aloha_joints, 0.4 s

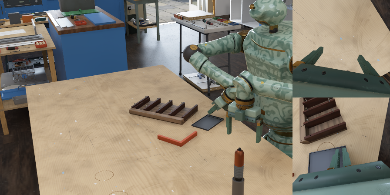R joints 103 2 -119 122 128 -140 57, 369 -118 798, 35 -58 -74, -86 -52 0, 10. L joints 97 67 -78 114 130 -118 -63, 471 330 902, 0 0 -100, -50 86 0, 110. Torso joints 216. Base. Camera 1198 1436 1598, -28 -88 -38, -94 32 -6
[1.691, 1.168, -1.368, 1.990, 2.262, -2.067, -1.097, 1.00, 1.799, 0.043, -2.075, 2.137, 2.243, -2.441, 0.989, 0.09, 0.216, 0.000, 0.000, 0.000]

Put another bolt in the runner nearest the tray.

[1.690, 1.169, -1.367, 1.989, 2.262, -2.064, -1.099, 1.00, 1.783, 0.048, -2.075, 2.134, 2.224, -2.437, 0.982, 0.09, 0.216, 0.000, 0.000, 0.000]
